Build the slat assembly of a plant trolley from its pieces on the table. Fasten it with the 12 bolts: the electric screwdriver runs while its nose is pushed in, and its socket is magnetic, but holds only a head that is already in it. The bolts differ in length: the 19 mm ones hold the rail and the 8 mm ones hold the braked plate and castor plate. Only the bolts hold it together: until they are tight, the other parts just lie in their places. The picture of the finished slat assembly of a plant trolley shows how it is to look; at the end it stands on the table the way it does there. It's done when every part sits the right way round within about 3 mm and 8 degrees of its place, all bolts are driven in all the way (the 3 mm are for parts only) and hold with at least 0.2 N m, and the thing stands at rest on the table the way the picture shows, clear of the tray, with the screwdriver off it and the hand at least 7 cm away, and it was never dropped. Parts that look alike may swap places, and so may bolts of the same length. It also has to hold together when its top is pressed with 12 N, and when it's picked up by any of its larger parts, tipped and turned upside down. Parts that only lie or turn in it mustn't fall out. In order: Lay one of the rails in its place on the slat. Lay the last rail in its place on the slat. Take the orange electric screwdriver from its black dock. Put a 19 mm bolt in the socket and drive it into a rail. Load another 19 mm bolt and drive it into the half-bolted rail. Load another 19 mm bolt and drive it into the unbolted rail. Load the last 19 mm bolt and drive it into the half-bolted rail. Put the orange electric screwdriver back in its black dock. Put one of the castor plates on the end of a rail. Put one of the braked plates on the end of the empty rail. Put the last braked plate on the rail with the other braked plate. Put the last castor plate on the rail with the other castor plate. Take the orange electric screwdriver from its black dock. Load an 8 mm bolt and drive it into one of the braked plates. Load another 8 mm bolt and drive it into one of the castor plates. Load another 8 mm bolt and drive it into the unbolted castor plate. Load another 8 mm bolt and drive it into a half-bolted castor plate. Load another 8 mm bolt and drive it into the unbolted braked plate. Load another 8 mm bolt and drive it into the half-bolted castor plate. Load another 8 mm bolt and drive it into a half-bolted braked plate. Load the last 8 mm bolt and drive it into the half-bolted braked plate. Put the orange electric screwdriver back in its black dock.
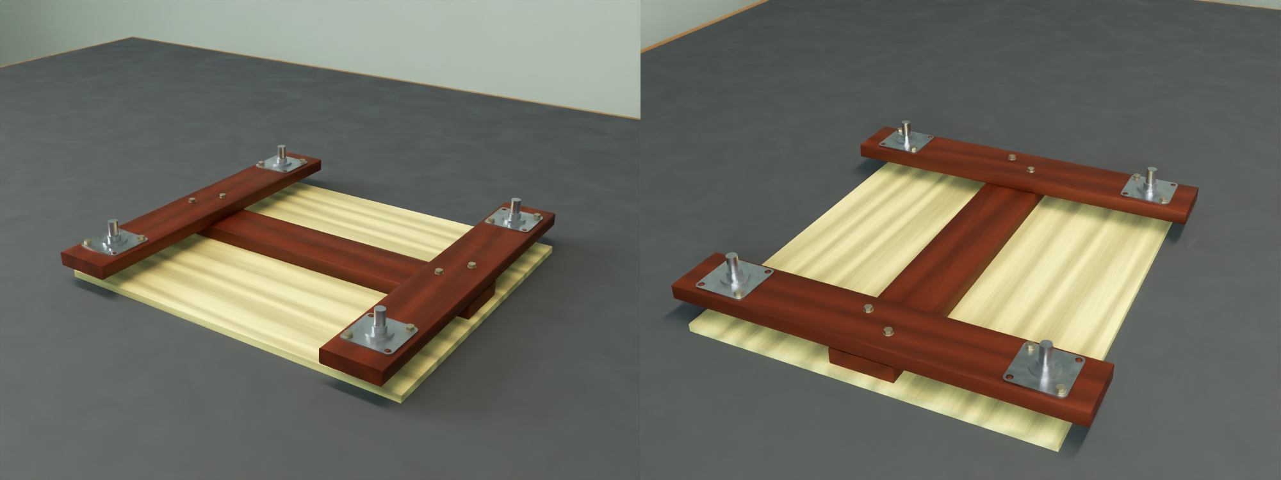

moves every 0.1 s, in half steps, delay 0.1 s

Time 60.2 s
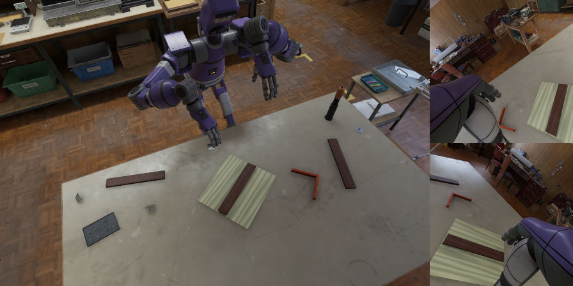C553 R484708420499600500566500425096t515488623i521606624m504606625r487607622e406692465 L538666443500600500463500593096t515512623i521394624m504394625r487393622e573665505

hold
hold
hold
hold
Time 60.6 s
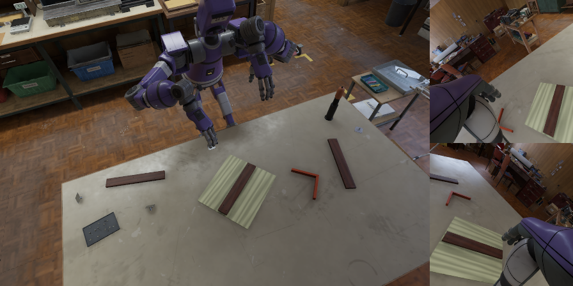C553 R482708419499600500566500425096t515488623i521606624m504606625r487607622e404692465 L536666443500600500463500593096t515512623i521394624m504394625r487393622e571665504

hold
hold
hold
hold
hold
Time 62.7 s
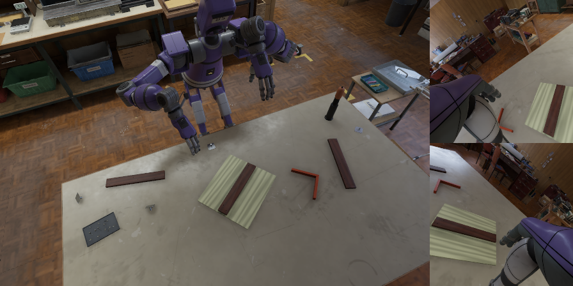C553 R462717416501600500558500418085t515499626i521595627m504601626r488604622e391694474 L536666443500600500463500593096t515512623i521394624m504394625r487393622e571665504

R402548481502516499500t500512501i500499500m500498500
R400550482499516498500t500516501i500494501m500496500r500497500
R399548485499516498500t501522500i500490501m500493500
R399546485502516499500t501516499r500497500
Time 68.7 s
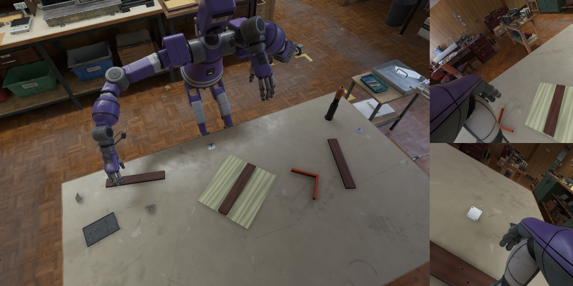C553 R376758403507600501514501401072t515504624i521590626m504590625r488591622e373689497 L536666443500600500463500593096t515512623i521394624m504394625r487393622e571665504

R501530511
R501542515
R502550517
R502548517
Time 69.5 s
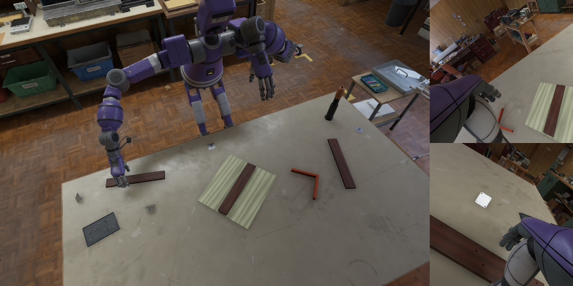C553 R377773407507600501514500401072t515504624i521590626m504590625r488591622e373692497 L536666443500600500463500593096t515512623i521394624m504394625r487393622e571665504

R502522499
R500514500499500503500
R500508500
hold
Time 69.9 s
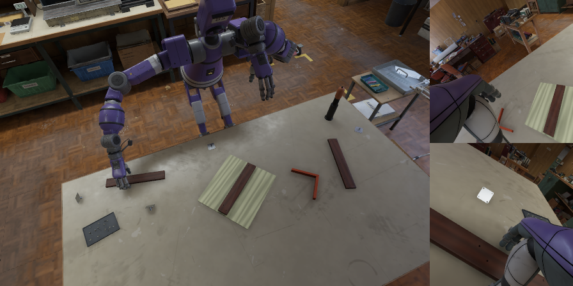C553 R377777407506600501514500401071t515504624i521590626m504590625r488591622e374695495 L536666443500600500463500593096t515512623i521394624m504394625r487393622e571665504

R501506502502500499500
R499506503
Rm499501501
Rt500503500i500499500m499497501r500497500
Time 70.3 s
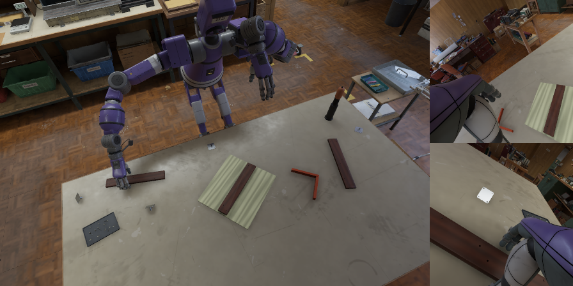C553 R377777407506600500514499401071t515504624i521590626m504590625r488591622e374695496 L536666443500600500463500593096t515512623i521394624m504394625r487393622e571665504

Rt500505500i500497500m500495501r500495500
Rt500505500r500495500
Rt500505500i500497500m500495500r500495500
Ri500497500r500496500
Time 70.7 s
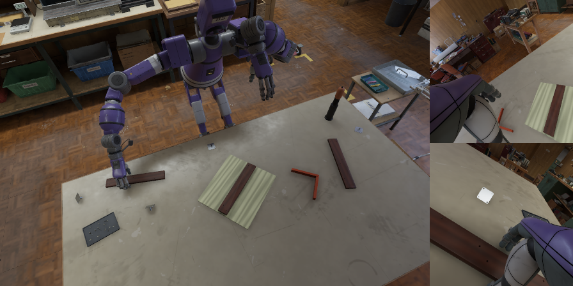C553 R377777407506600500514499401066t515508624i521588626m504589625r488587622e374695496 L536666443500600500463500593096t515512623i521394624m504394625r487393622e571665504

Ri500497500
Ri500496500m499500500
Rt500504500i500499500m500498500
Rt500513499i500495500m500495500
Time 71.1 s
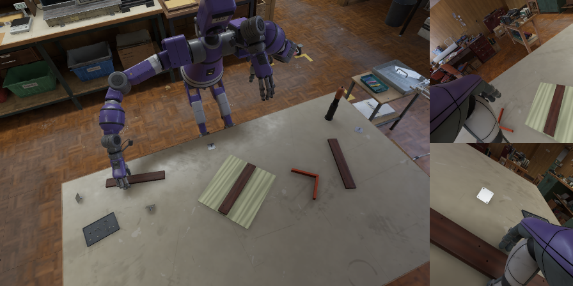C553 R377777407506600500514499401061t515511624i521584626m504588625r488583622e374695496 L536666443500600500463500593096t515512623i521394624m504394625r487393622e571665504

Rt501522497i500490499m500492500
Rt502525495i500486498m500489499r500497500
Rt502524494i500485498m500488499
Ri500483497r500495500
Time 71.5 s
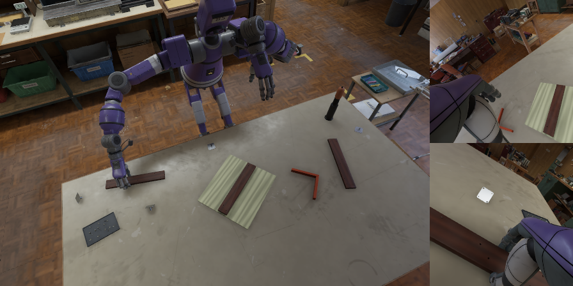C553 R377777407506600500514499401045t515523623i521581625m504585625r488583622e374695496 L536666443500600500463500593096t515512623i521394624m504394625r487393622e571665504

Rt502526492i499479496m500490499
Ri499478496r500495499
hold
Rt502527491
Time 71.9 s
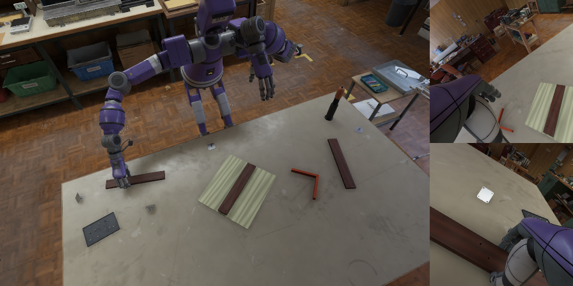C553 R377777407506600500514499401042t515523624i521580625m504581624r488581621e374695495 L536666443500600500463500593096t515512623i521394624m504394625r487393622e571665504

Rr500496500
R501504502
R501496502
R499484503
R499470503t502528491m500492499r500496500
R500462500
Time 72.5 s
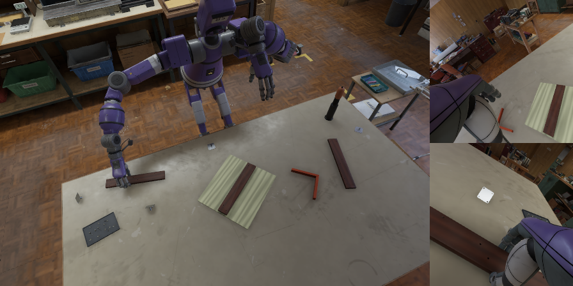C553 R377776407506600501514500401042t515522624i521579625m504580625r487581622e374694496 L536667443500600500463500593096t515512623i521394624m504394625r487393622e571665504

R500466500
R500478500i500480496m500493499r501496499
hold
R500496500
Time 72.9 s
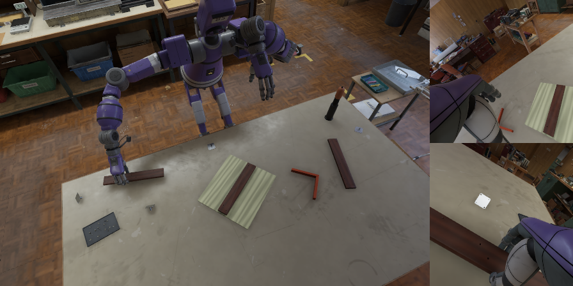C553 R377770408506600501514500401042t515522624i521579625m504580625r487580622e372690497 L536666443500600500463500593096t515512623i521394624m504394625r487393622e571665504

Rr500496500
hold
hold
hold
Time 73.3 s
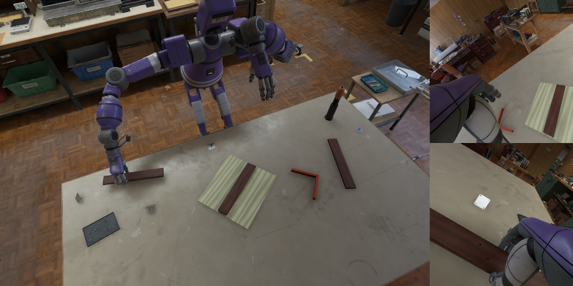C553 R377769408506600501514500401042t515522624i521579625m504580625r488580622e372690498 L536666443500600500463500593096t515512623i521394624m504394625r487393622e571665504

hold
hold
hold
hold
Rt501528491
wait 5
R500494500 L505506502
R500482500 L512512505500502500500e519506510
R500462500 L528526510500506500500e541508526
R501442502 L544540515500510500500e561510543
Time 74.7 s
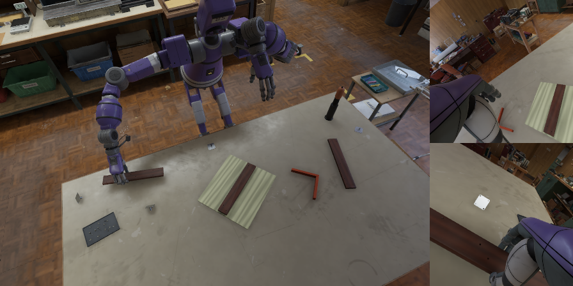C553 R377768408506600501514500401042t515522624i521579625m504580625r488580622e372689498 L537668443500600500464500593096t515512623i521394624m504394625r487393622e573666505

R519428506504502495500 L559556521500514500500e576518559
R545418508508504489500 L567562528500518500500e578530567
R571438515514504484500e496480509 L576574532501518502500
R590462516517506480500 L579572533501518502500
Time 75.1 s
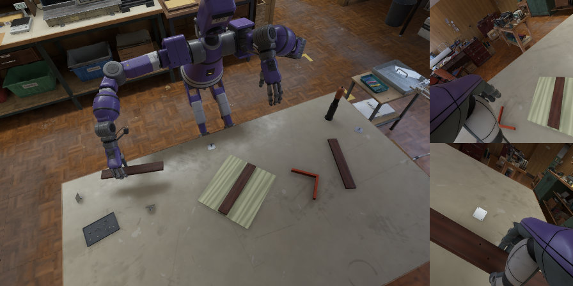C553 R381754409510599504512503401042t515522624i521579625m504580625r488580622e370684501 L548679447501600500473501596096t515512623i521394624m504394625r487393622e587670516

R598480514517508477500 L577568530500518500500
R602492514521508475500 L576580528502518499500
R602486514518508475500 L570568526500516500500e537558566
R601488519518506475500 L562560524501514502500
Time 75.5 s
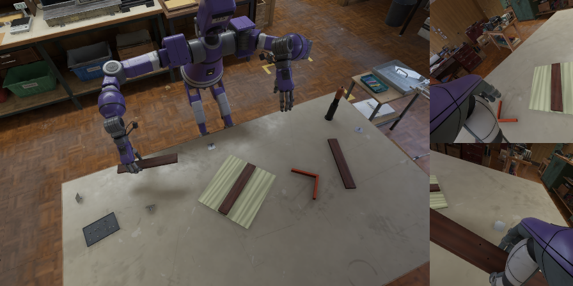C553 R402748412525595516508514401042t515522624i521579625m504580625r488580622e371684500 L565695454501600500487500599096t515512623i521394624m504394625r487393622e601682532

R601486519519506476500 L553550519500512500500
R601486517519508476500 L543538513500508500500
R603486516519508476500 L530526509500506500500
R603488516518508475500 L521516505
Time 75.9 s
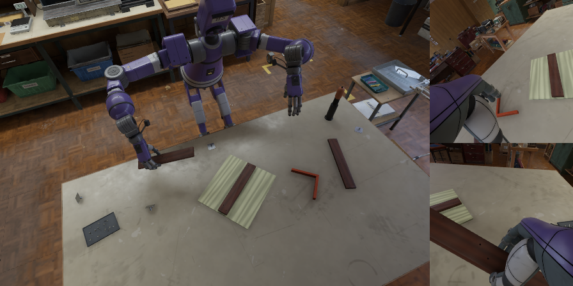C553 R424745417542587526506526404042t515522624i521579625m504580625r488580622e373688496 L576705458500600500496500600096t515512623i521394624m504394625r487393622e605689543

R604486518518508475500t501528491 L511508503
R601486519519508476500
R602488518519506476500m501492499
R603488516518506475500
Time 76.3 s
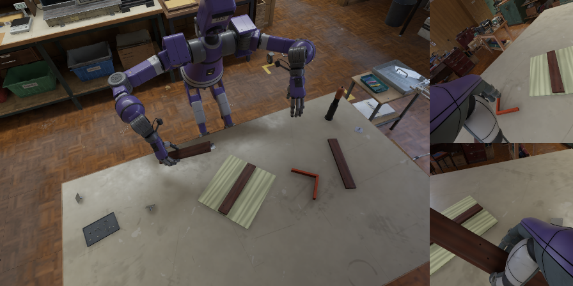C553 R444742420556576533506536407042t515522624i521579625m504580625r488580622e377695491 L579708459500600500497500600096t515512623i521394624m504394625r487393622e606690546

R601490517519508476500e528528472
R604490522519508476500
R603488520517508477500
R602488518517508477500 L500502500
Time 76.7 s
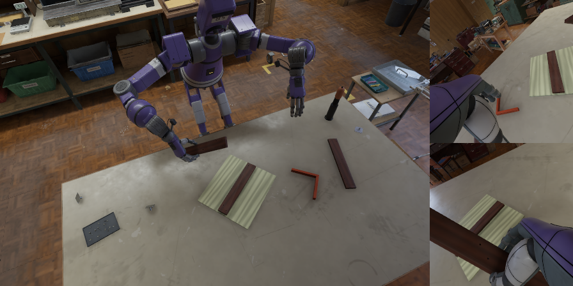C553 R469739425572557540509549413042t515522624i521579625m505580625r488580622e383702484 L579707459500600500497500600096t515512623i521394624m504394625r487393622e606690546

R602488518518508475500
R601490519518508475500
R600490518519508476500e544532472
R602488518519508476500
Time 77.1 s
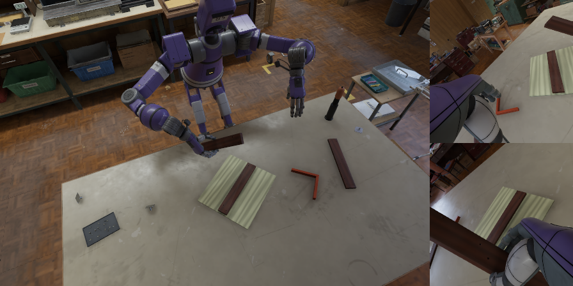C553 R489736428581540542513558419042t515522624i521579625m505580625r488580622e392710479 L579708459500600500497500600096t515512623i521394624m504394625r487393622e606690546

R600488518517508477500
R599488520517508477500
R589490519516508478500
R576494516513506482500
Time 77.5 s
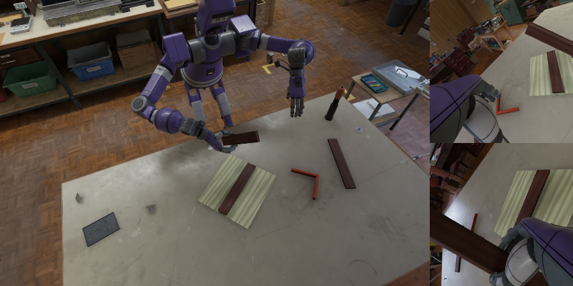C553 R514732433590518541520566428042t515522624i521579625m505580625r488580622e403717473 L579708459500600500497500600096t515512623i521394624m504394625r487393622e606691546

R562494515510506485500
R549494512510504488500
R534494509507504492500
R521496505504502495500
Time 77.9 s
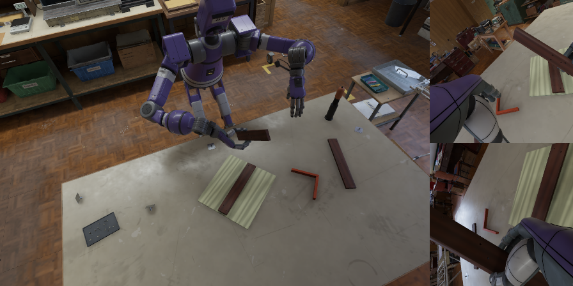C553 R527731435592505538524570432042t515522624i521579625m505580625r488580622e412723471 L579708459500600500497500600096t515512623i521394624m504394625r487393622e606691546

R510498502
hold
hold
hold
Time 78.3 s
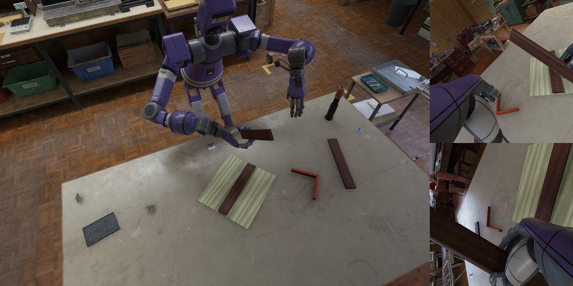C553 R531730436593501538526571434042t515522624i521579625m505580625r488580622e414724471 L579708459500600500497500600096t515512623i521394624m504394625r487393622e606691546

hold
hold
hold
hold
hold
hold
hold
hold
hold
hold
hold
hold
hold
hold
hold
Rr501495499
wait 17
Rt502528491
hold
hold
hold
hold
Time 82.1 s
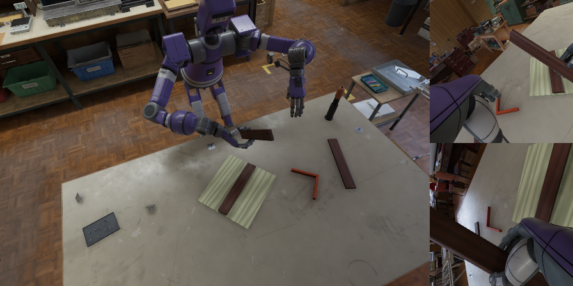C553 R531730436593501538526571434042t515522624i521579625m505580625r488580621e414724471 L579708459500600500497500600096t515512623i521394624m504394625r487393622e606691546

hold
hold
hold
Rr500496500
hold
hold
hold
hold
hold
Rm500492498
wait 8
R496498500496498502500
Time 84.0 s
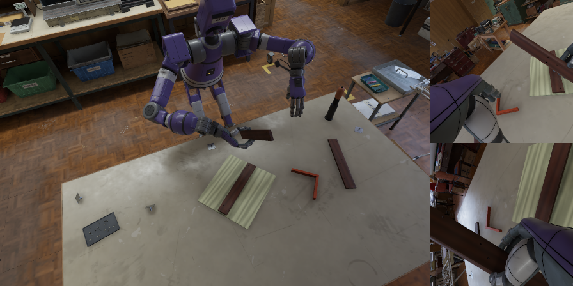C553 R531730436593501538526571434042t515522624i521579625m504580625r488580622e414724471 L579708459500600500497500600096t515512623i521394624m504394625r487393622e606691546

R490494498493496504500
R485490492489492508500
R479488491483488511500
R471484488477486517500e486466487
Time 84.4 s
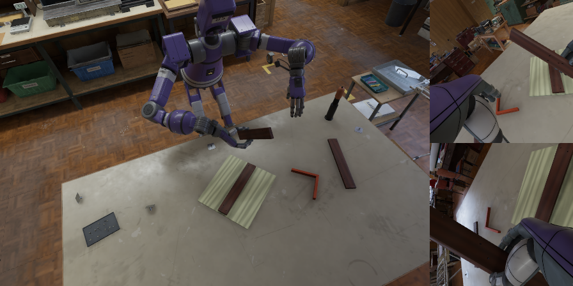C553 R529729436591506540526568432042t515522624i521579625m504580625r488580622e414722470 L579708459500600500497500600096t515512623i521394624m504394625r487393622e606691546

R468480487474484518500
R466478486472482519500
R466480486472482519500t501529491
R466480486472482519500
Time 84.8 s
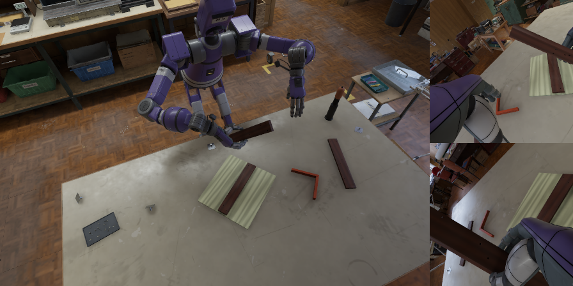C553 R521726433583528548526557422042t515522624i521579625m504580625r488580622e411715468 L579708459500600500497500600096t515512623i521394624m504394625r487393622e606691546

R467480488473480521500
R468482490474482520500
R469480489474482518500
R469480489472482519500
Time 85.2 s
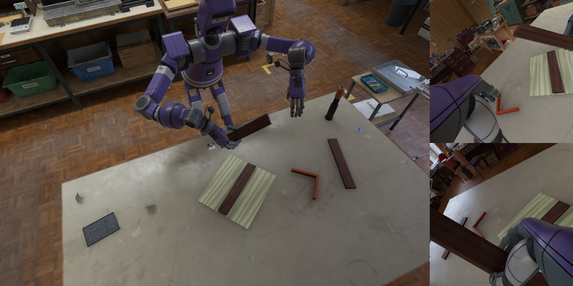C553 R513723431570550551529545416042t515522624i521579625m504580625r488580622e410709466 L579708459500600500497500600096t515512623i521394624m504394625r487393622e606691546

R469480489472482519500
R468480490472482519500i499481497
R468478490474482518500
R469480489474482520500
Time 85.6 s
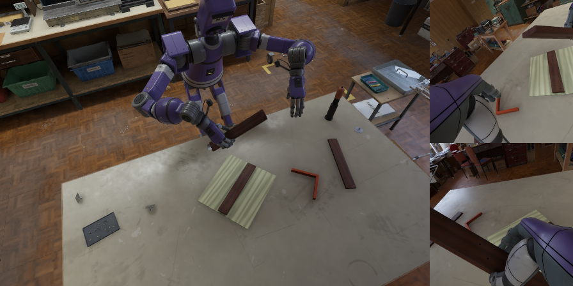C553 R506719428555569547536531412042t515522624i520579625m504580625r488580622e409703464 L579708459500600500497500600096t515512623i521394624m504394625r487393622e606691546

R469480489473482521500
R469482489472482519500
R468482490474482518500
R469482492474482520500
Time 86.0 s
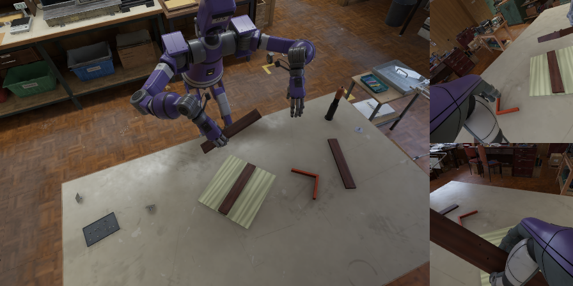C553 R498716425538585537544519412042t515522624i520579626m504580625r488580622e408698464 L579708459500600500497500600096t515512623i521394624m504394625r487393622e606691546

R469482492473482521500e489474501
R469480493472480519500
R469480493474480518500
R469482492475482518500
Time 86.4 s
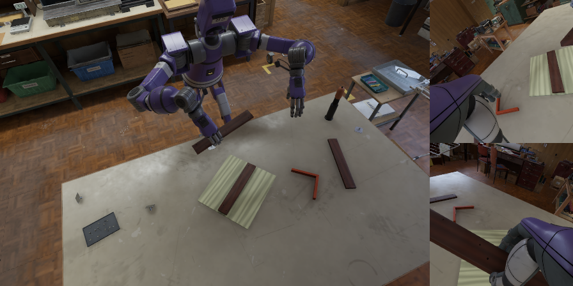C553 R491712423520595523554509416042t515522624i520579626m504580625r488580622e406693464 L579708459500600500497500600096t515512623i521394624m504394625r487393622e606691545

R469486492475484518500
R474488493477486517500
R478490496481488515500
R483492498486490512500
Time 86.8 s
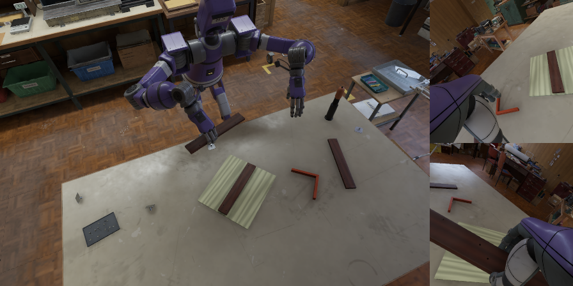C553 R484709421506600507562502422042t515522624i520579626m504580625r488580622e404691465 L579708459500600500497500600096t515512623i521394624m504394625r487393622e606691545

R487492498490492507500
R492494497494496505500
R495496498495498503500
hold
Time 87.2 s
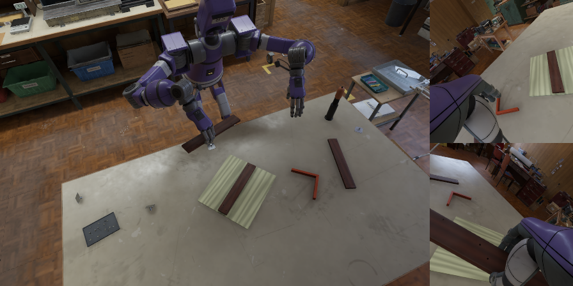C553 R481708420499600501566501425042t515522624i520579626m504580625r488580622e402689466 L579708459500600500497500600096t515512623i521394624m504394625r487393622e606691545

hold
hold
Rt500528491
hold
hold
